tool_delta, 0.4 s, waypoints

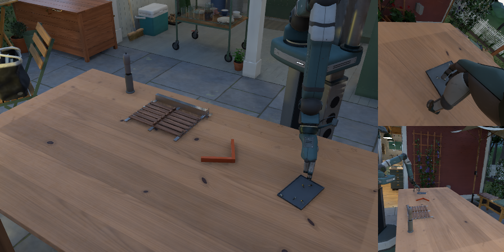R 428 842 967, 18 98 3, -36 9 -93, 44, tips 16 5 123, 15 84 119, 7 44 75. Base. Camera 880, -1 55 83, 100 1 0

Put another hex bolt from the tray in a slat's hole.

R479549498489490489473t501520484i502481489m500500500 B500500500
